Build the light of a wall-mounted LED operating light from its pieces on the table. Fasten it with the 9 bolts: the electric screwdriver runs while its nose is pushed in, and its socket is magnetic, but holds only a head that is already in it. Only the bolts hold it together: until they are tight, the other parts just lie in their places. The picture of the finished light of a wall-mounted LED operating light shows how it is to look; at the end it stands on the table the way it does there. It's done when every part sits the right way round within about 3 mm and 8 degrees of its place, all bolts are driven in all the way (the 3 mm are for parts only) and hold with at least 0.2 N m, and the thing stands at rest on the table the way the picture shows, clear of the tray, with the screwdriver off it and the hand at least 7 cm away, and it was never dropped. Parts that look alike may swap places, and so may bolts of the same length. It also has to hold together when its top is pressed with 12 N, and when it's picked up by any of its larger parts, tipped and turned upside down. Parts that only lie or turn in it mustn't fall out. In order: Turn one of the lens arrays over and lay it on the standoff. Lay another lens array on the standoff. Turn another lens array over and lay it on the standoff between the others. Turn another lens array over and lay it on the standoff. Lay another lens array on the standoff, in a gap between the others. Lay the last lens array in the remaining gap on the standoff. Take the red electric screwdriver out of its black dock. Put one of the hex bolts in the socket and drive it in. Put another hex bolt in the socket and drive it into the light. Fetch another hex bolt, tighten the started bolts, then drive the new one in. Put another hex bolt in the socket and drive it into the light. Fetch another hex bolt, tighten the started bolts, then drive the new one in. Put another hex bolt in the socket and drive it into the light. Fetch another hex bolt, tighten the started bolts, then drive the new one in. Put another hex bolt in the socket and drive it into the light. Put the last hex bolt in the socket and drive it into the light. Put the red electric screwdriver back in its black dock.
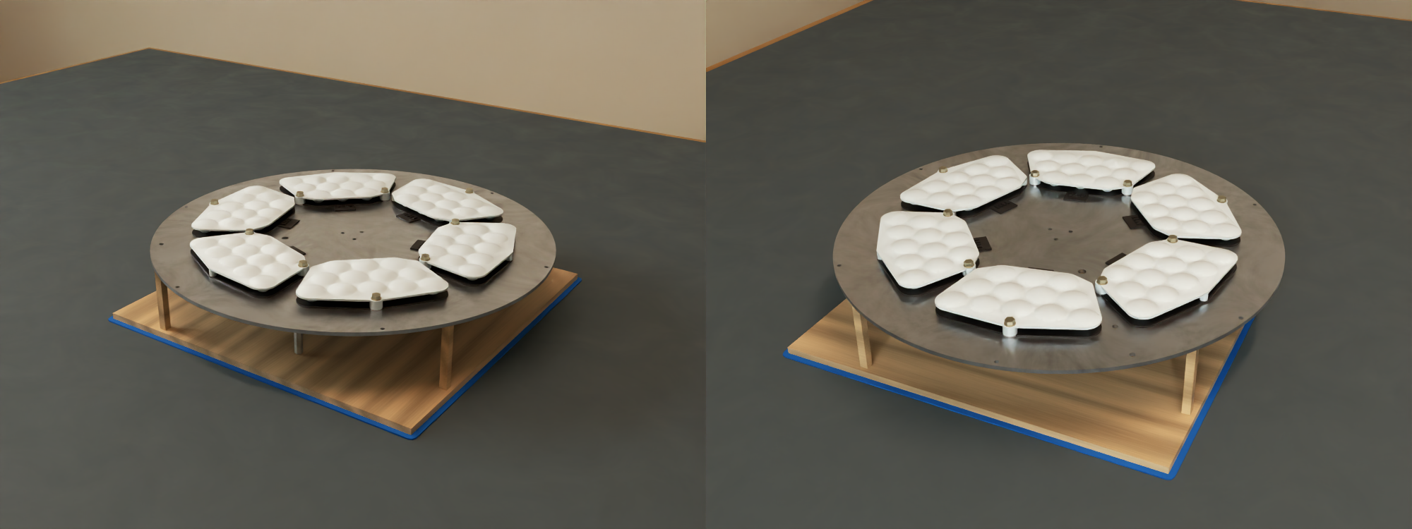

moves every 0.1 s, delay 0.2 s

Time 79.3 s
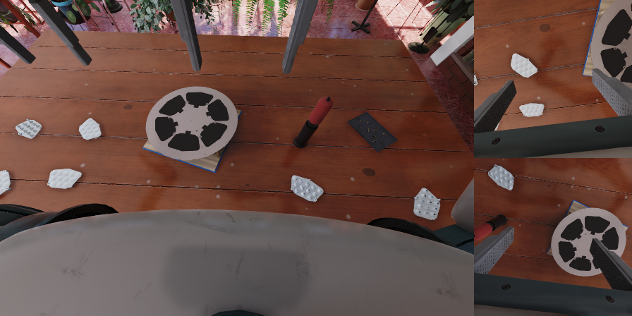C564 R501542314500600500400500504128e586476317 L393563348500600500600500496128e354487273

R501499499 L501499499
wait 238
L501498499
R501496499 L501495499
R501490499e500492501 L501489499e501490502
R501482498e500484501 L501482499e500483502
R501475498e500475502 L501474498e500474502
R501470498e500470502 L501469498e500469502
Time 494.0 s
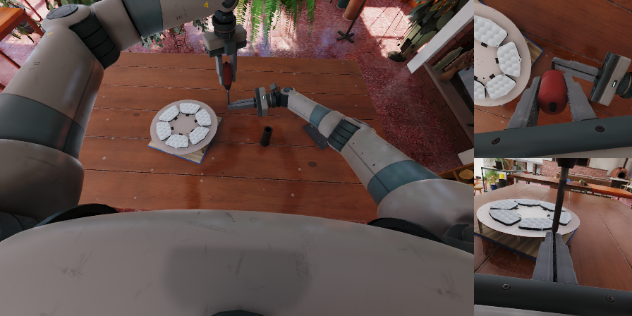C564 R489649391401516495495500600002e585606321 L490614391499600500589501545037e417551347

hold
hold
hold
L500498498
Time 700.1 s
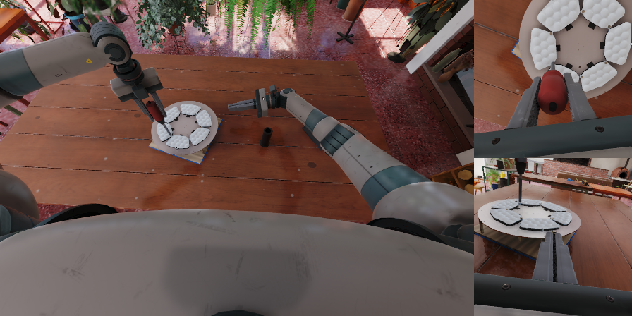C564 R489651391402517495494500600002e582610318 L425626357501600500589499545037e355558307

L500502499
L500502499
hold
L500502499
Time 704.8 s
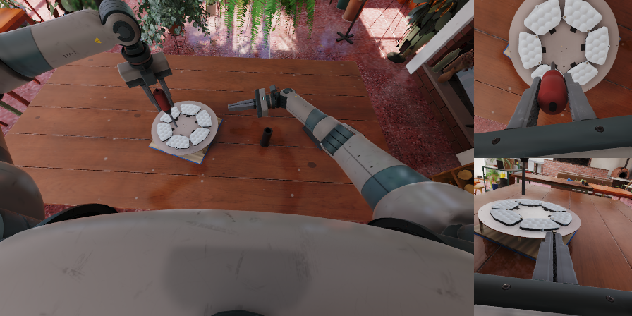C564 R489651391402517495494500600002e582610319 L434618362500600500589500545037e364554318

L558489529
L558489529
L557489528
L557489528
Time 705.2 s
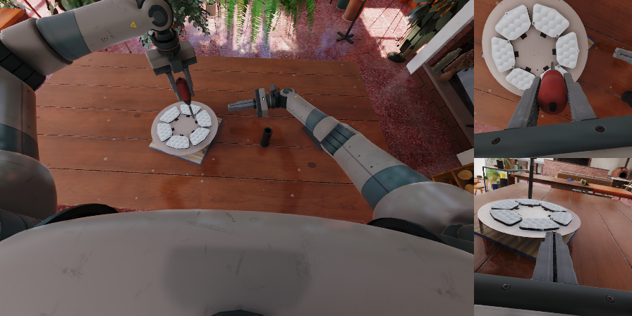C564 R489651391402517495494500600002e582610318 L454615373500600500589500545037e381554331

L555491527
L553493526
L547497522
L538501518
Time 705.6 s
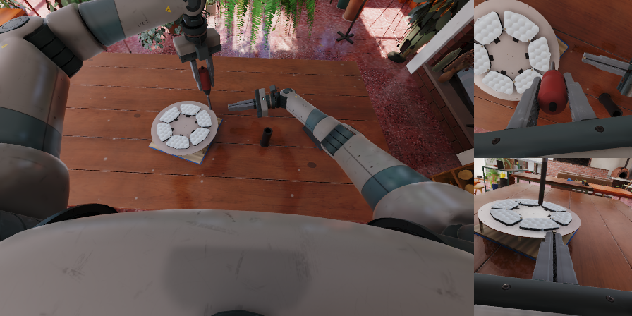C564 R489651391402517495494500600002e582610318 L473612382500600500589500545037e399552341

L526505512
L514506507
L506505503
hold
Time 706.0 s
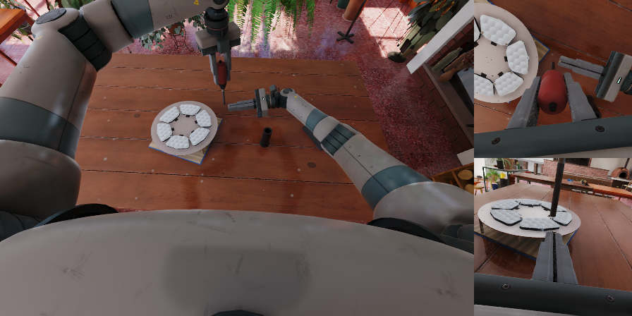C564 R489651391402517495494500600002e582610318 L486612389500600500589500545037e413552346

hold
hold
hold
hold
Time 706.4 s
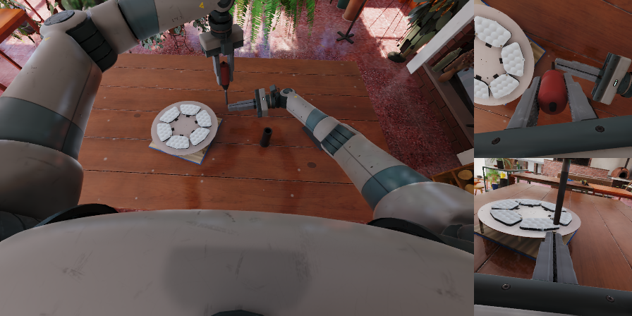C564 R489651391402517495494500600002e582610318 L488614390500600500589500545037e415553346

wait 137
L502499498
L504501498
L505503499
L505504499
L504503499
R500498498 L502502498
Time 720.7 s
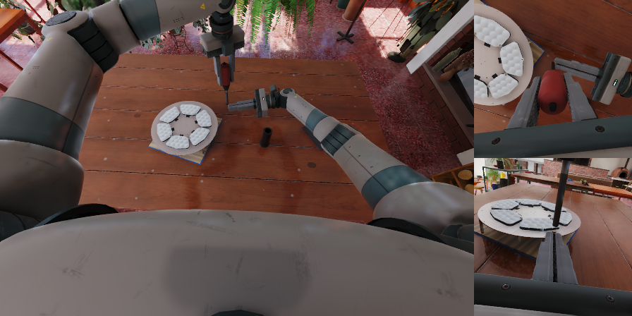C564 R489651391402517495494500600002e582610318 L488615390500600500589500545037e415553346

L501501498
hold
L500500498
hold
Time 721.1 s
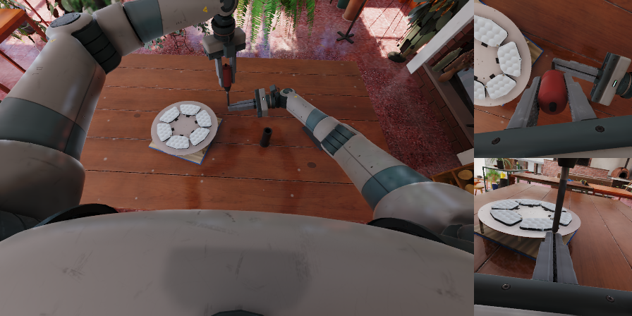C564 R489651391402517495494500600002e582610318 L489616390500600500589500545037e416554346

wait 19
L500500499
L500502499
L500503499
L500505499
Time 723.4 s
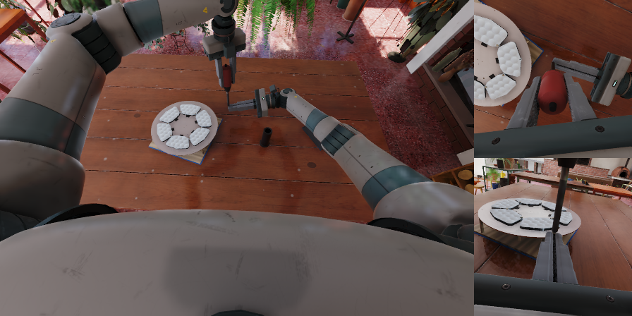C564 R489651391402517495494500600002e582610318 L489616390500600501589500545037e416554346

hold
hold
hold
L500503499
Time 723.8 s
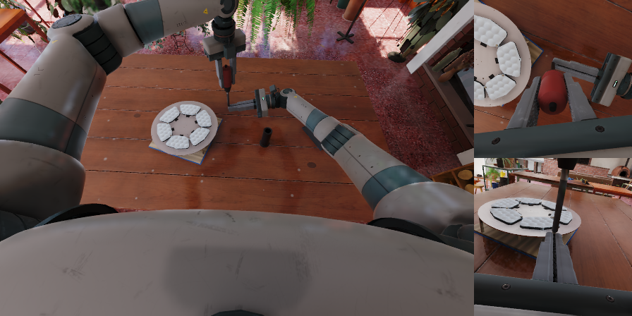C564 R489651391402518495494500600002e582610318 L490617390500600500589500545037e416555346

L499499499500500500500
R500496498500500501500 L500497499
L500495499
R500497498
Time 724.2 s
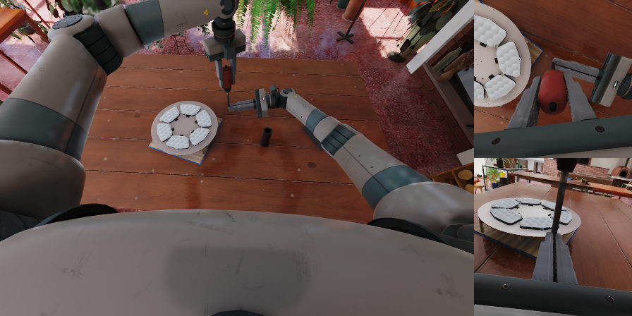C564 R489651391402518495495500600002e582610318 L490618390500600500589500545037e417555346

hold
hold
hold
hold
hold
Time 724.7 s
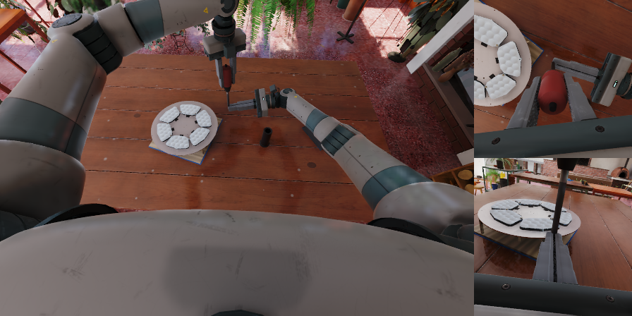C564 R489651391402517495495500600001e582610318 L490617390500600500589500545037e417554346

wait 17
R500499499500500500514
R500499499500500500508
hold
hold
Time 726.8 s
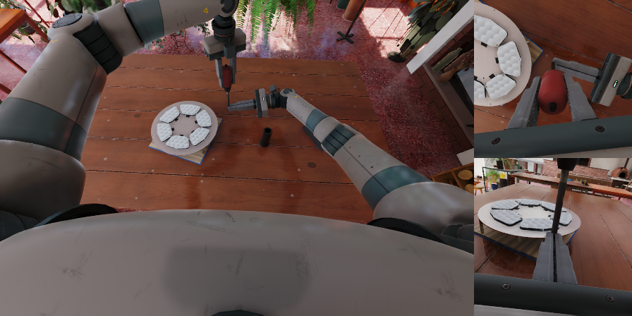C564 R489651391402517495495500600001e582610318 L490617390500600500589500545037e417554346

R500498498
hold
hold
hold
hold
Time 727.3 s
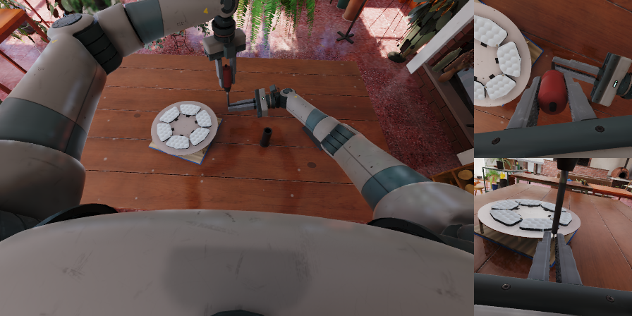C564 R489651391402517495495500600009e582610318 L490617390500600500589500545037e417554346

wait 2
R503499498 L500496498
R507499498500500499500 L500493498
R517500496498500496500 L497489497
R528501494496499491500 L492487496
R543504489494499485500 L483489493
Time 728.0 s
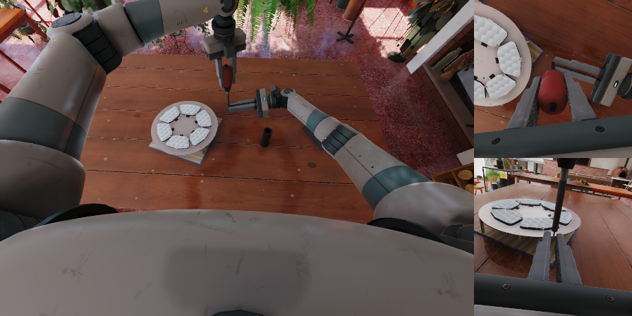C564 R490651391402517495495500600008e583610318 L490616390500600500589500545037e417554346

R554506485492499480500 L473493489
R562508483490500476500 L460499485
R566508483489500473500 L452504482
R568510483489501471500 L449509482
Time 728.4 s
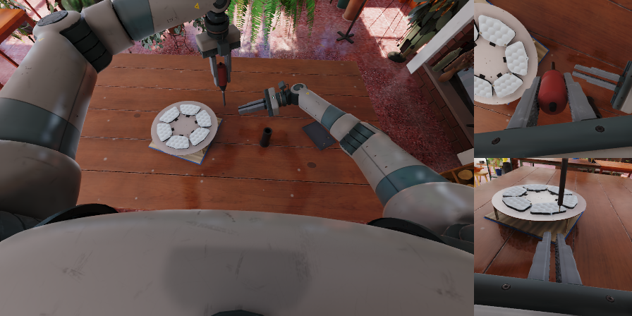C564 R504653387406533492495508600008e595606316 L484613388500600500589500545037e412553345

R569510484490501471500 L453511484
R570511484490502471500 L464514488
R571510484491503471500 L476515492
R571508483491504470500 L488513495
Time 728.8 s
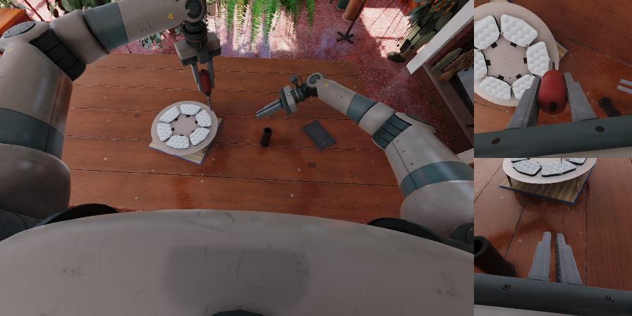C564 R523656383418557489500519598008e612594315 L470616384500600501589500545037e397555340

R572506482492505470500 L495509497
R572505481493505470500
R573506480494506470500
R573505480495506470500e518468497
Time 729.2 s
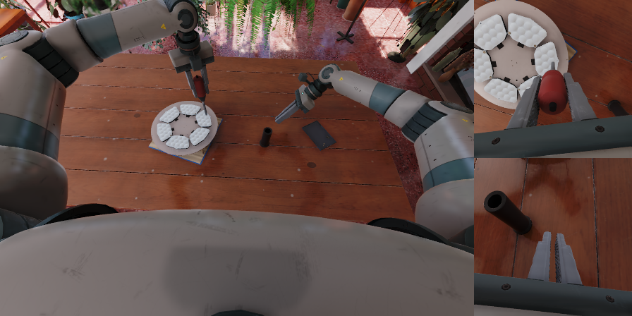C564 R549659377443581485514528595008e623582314 L464621382500600500589500545037e391557337

R573504480496507470500
R574503482497507470500
R574502482497507469500
R574502482498508469500
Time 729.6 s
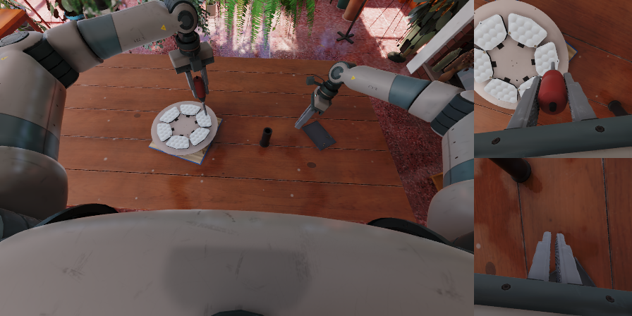C564 R573662371472594483530525592008e631572312 L464622382500600500589500545037e391558337

R572502482499508470500
R567503482501507471500
R560505484502506474500
R547508487502505479500
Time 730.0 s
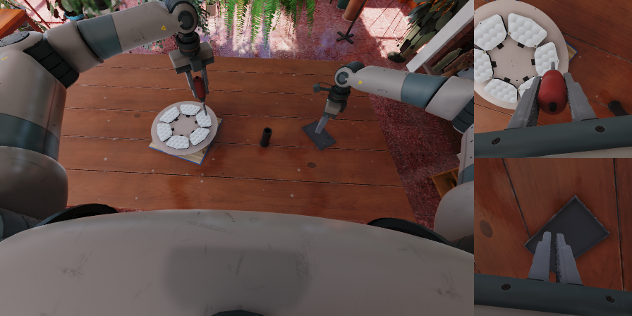C564 R595663367500598483544516589008e636565309 L464622382500600500589500545037e391558337

R534511491501504485500
R519512495
R508511498
R502507499
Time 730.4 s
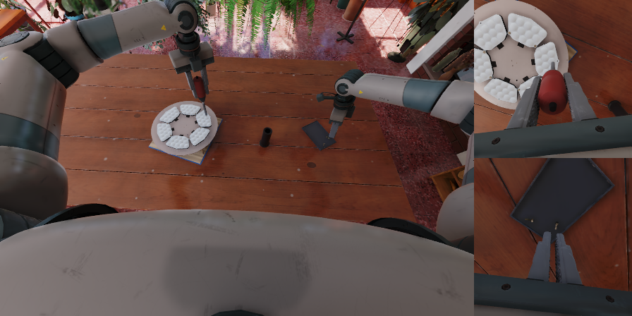C564 R613666362524596484552501585008e638564308 L464622382500600500589500545037e391558337

hold
hold
R499499499
hold
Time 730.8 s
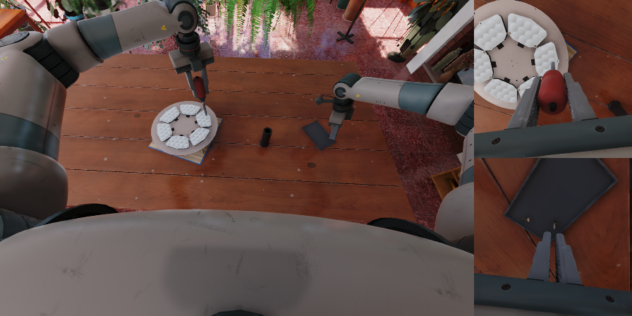C564 R614669362526595483552501585008e637566308 L464622382500600500589500545037e391558337

hold
hold
hold
hold
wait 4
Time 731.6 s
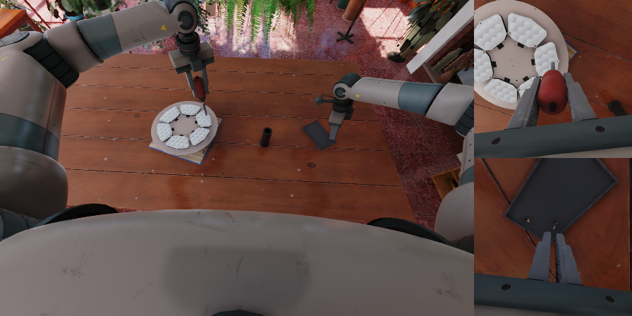C564 R614669362526595483552501585008e637566308 L464622382500600500589500545037e391558337

hold
hold
hold
hold
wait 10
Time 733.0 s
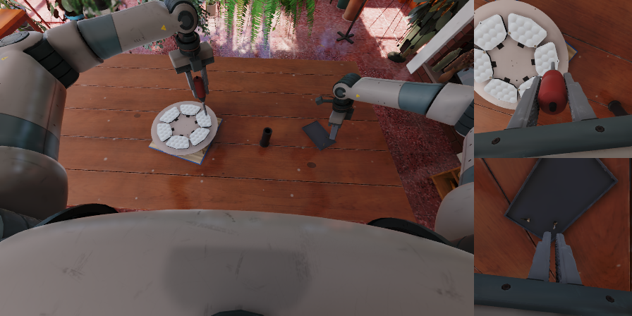C564 R614669362526595483552501585008e637566308 L464622382500600500589500545037e391558337

hold
hold
hold
hold
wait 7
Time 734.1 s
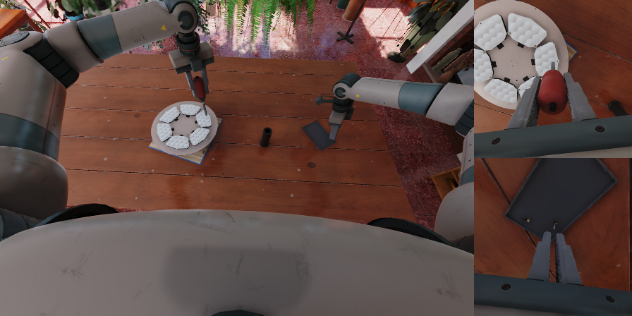C564 R614669362526595483552501585008e637566308 L464622382500600500589500545037e391558337

hold
hold
hold
hold
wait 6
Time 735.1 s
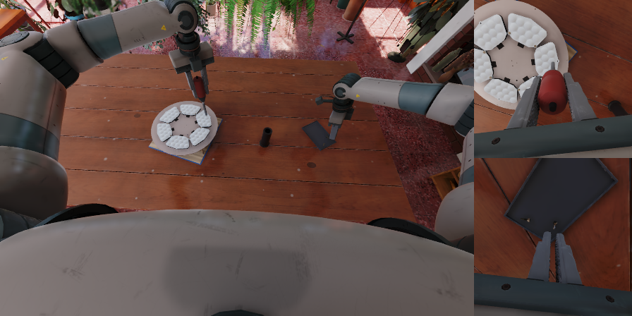C564 R614669362526595483552501585008e637566308 L464622382500600500589500545037e391558337

hold
hold
hold
hold
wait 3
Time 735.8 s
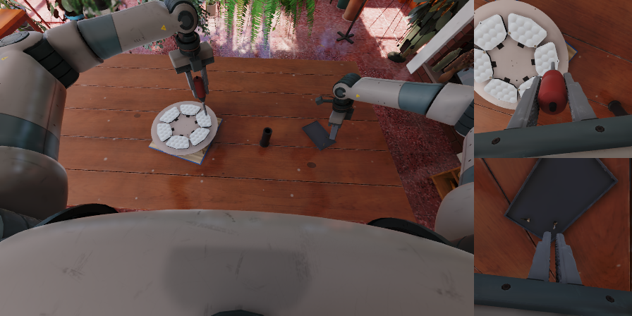C564 R614669362526595483552501585008e637566308 L464622382500600500589500545037e391558337

hold
R499500499 L500499499
R498501499500501499500 L502500499
R497504499 L504501500
R496506499501502499500 L507501502
R496507499 L507502502
R497507499 L506502501
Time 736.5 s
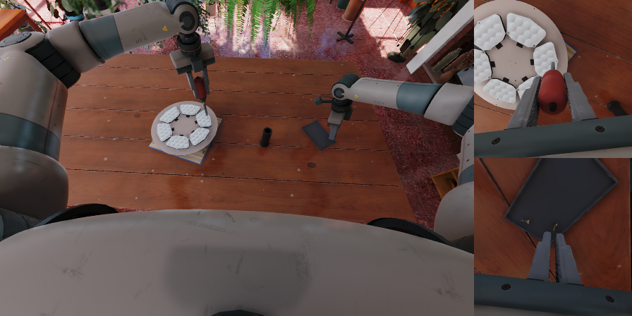C564 R614669362526595483553500585008e636566309 L464622382500600500589500545037e392558337

R498505499 L504502500
L502501500
L501501500
L500501499
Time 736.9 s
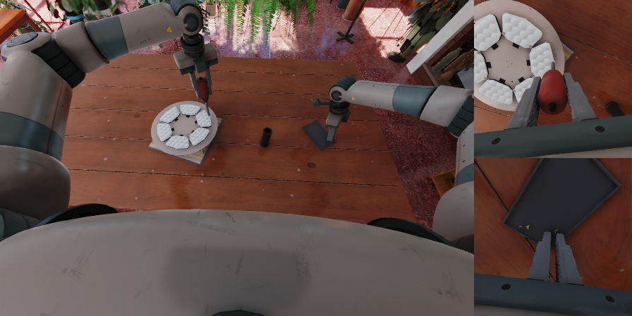C564 R613672362527595483554500584008e635568309 L466624383500600500589500545037e394559338

hold
hold
R499499499500500500503
R499499499500500500503
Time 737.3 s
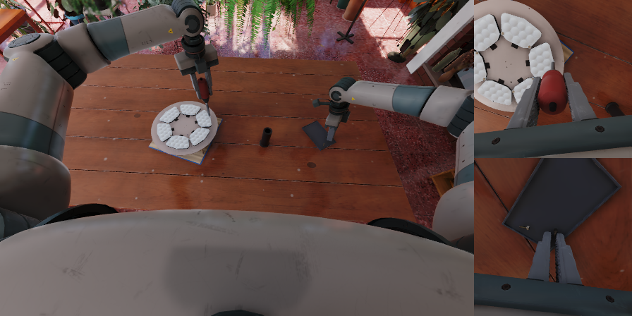C564 R613672362527595483554500584008e635568309 L467624383500600500589500545037e394559338

R500499499500500500495
R500499499
hold
hold
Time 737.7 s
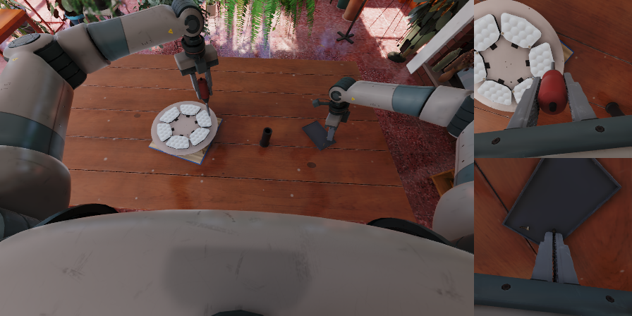C564 R613672362527595483554500584003e635568309 L467624383500600500589500545037e394559338

hold
R498499499500500501500
R497499500501500502500
R494499500503500505500
R493500500506500508500
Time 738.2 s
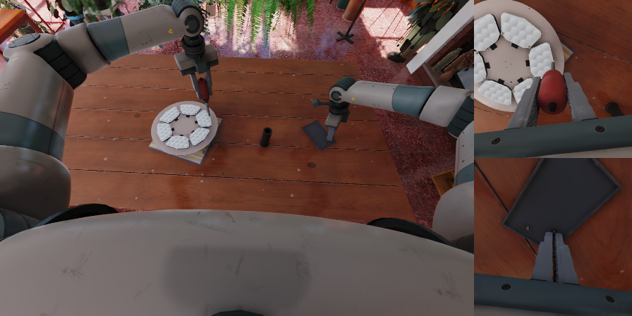C564 R613673362526595483554500584003e635568309 L467624383500600500589500545037e394559338

R493501500509500513500
R495502499511500516500e523497474
R497501499511500516500
R498501499509500514500
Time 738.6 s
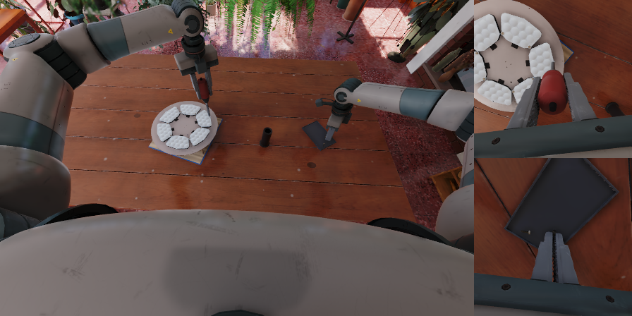C564 R611673363517598490554500584003e638568305 L467625383500600500589500545037e394559338

R498501499506500510500
R499501500
hold
L499499499
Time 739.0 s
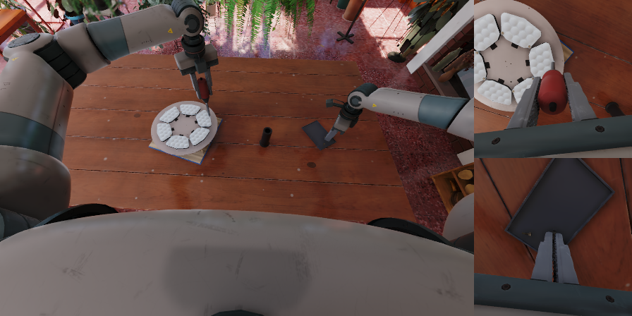C564 R610673363503600499554500584003e645567297 L467624383500600500589500545037e394559339

hold
R499500499500500500495
hold
hold
hold
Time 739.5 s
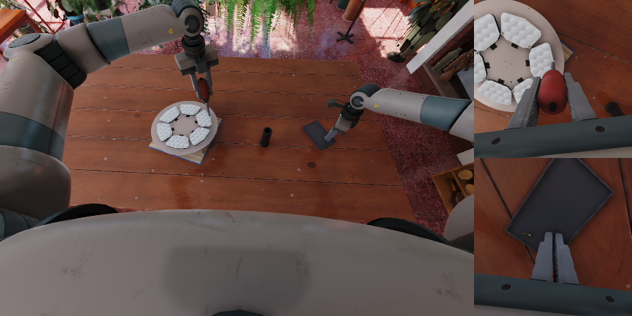C564 R610674363501600500554500584003e646567296 L467624383500600500589500545037e394559338

hold
hold
hold
hold
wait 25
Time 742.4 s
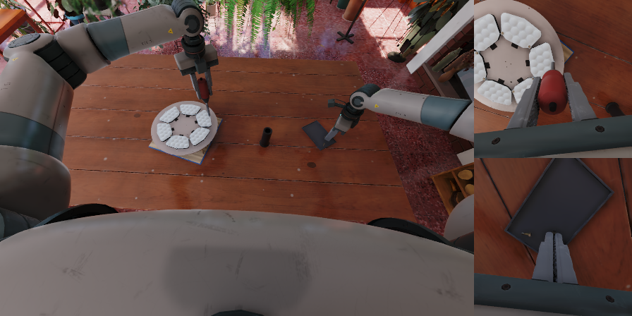C564 R610674363500600500554500584002e646567296 L467624383500600500589500545037e394559338

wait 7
L499499499
L499500499
hold
L499500499
L499501499
L500502499
L500502499
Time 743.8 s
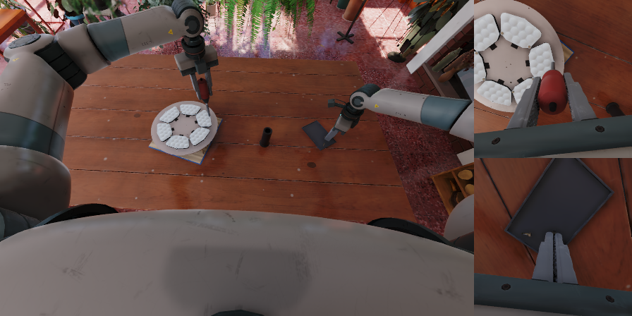C564 R610674363500600500554500584002e646567296 L467625383500600500589500545037e394559338

hold
hold
hold
hold
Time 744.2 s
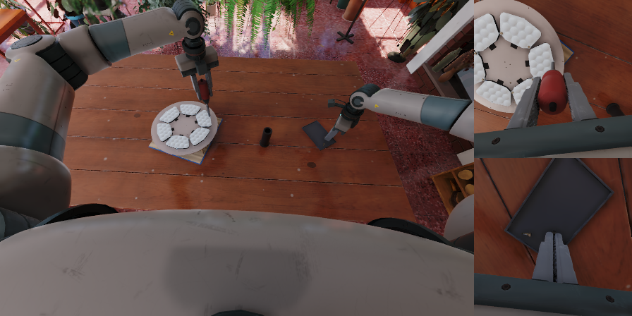C564 R610674363500600500554500584002e646567296 L467626383500600500589500545037e394560338

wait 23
L499498499
L499496500
L498495500
L498496500
L498498499
L499501498
hold
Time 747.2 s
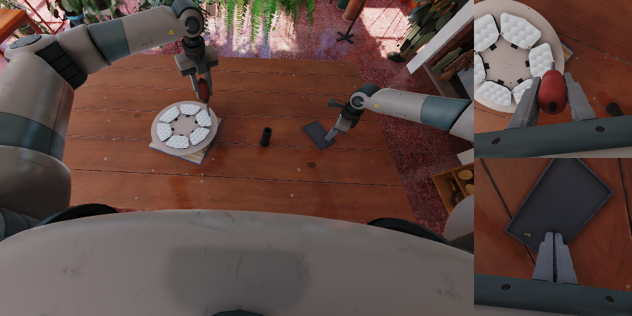C564 R610674363500600500554500584002e646567296 L466625384500600500589500545037e394559338

hold
hold
hold
hold
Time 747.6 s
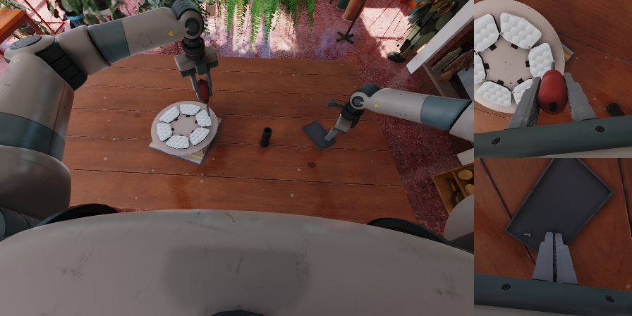C564 R610674363500600500554500584002e646567296 L466626383500600500589500545037e394560338

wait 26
R499499499 L499499499
R499497499 L499501499
R497492499500500501500 L499502499
R490486501500499503500 L499504499
R480482503500497506500 L499505499
R464482507500495511500
R449484510500493516500 L499504499
R436488513500491521500
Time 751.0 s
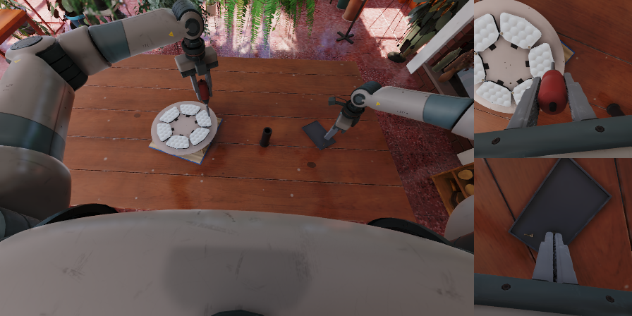C564 R607671363498600500553501585002e646566296 L466626384500600500589500545037e394560338

R428490515501490523500
R425492517502490525500
R424491517503490525500
R424490517504490525500e477523518 L499503499
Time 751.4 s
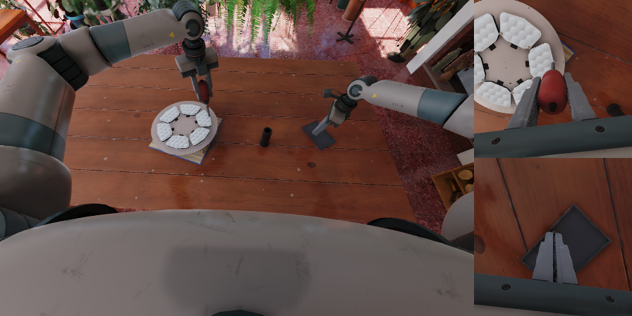C564 R589666367478597498544512589002e643568300 L466627384500600500589500545037e394560339

R423489517504491525500
R424488517505491525500 L499504498
R425487518506492525500
R426486518507492525500
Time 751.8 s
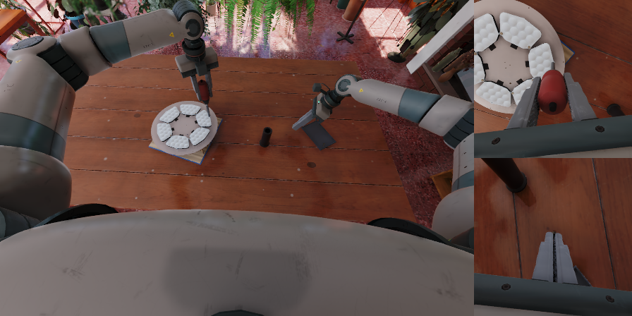C564 R565664373452588497529519594002e636575305 L466627384500600500589500545037e394560339

R426485517507493525500
R426485516507493526500
R427486515507494526500 L498503499
R427488515508494525500
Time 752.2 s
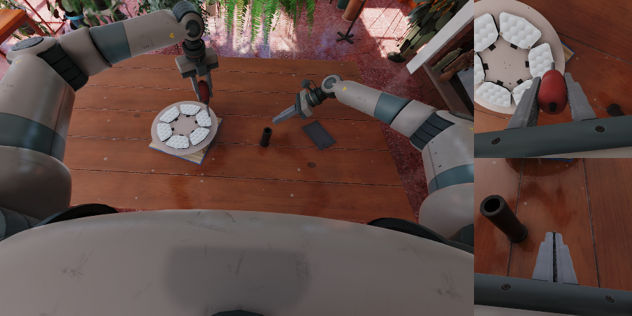C564 R540660379430571496514519597002e626586310 L466627383500600500589500545037e394561338

R427488516509495525500 L499503499
R426488516509496525500 L499504499
R429488515509497525500
R436488514508498523500
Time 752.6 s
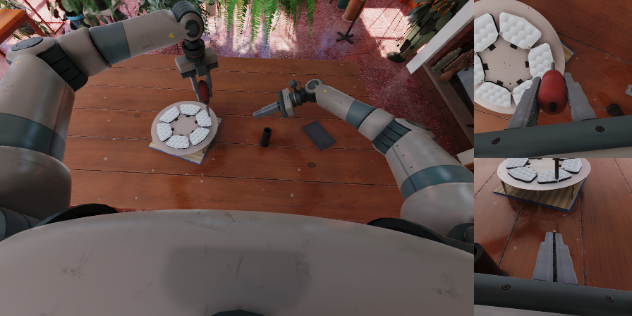C564 R520656383414552495503514599002e611599314 L466627383500600500589500545037e394561338

R447490512507499519500
R461492509506499514500
R474494506504500509500
hold
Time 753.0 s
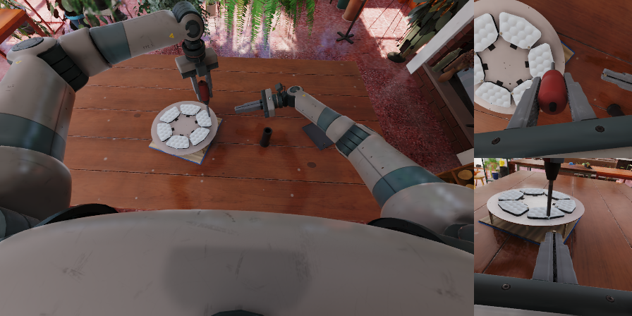C564 R495652389403524495496504600002e590609317 L467627383500600500589500545037e394561338

L500504499
hold
R500499499
L499503499
